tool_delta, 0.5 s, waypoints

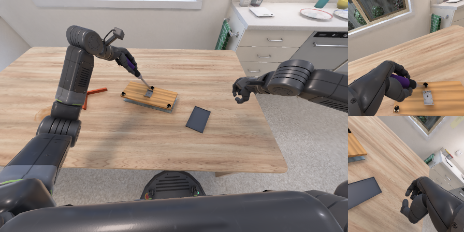R 274 397 343, 0 100 -1, -6 1 100, 1, tips 17 35 106, 18 59 107, 6 43 74, -10 40 66, -21 39 60. L -197 364 500, 35 94 0, 5 -2 -100, 23, tips 15 -27 124, 24 -65 125, 5 -66 125, -10 -43 56, -22 -42 51. Base. Head -3 53. Camera 559, 0 85 53, 100 0 0

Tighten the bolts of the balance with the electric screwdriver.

R500500500t500500500i500500500m500500499r500500500l500500500 L508501473500500500485t501478493i498512496m500511496r500500499l500500500 B500500500
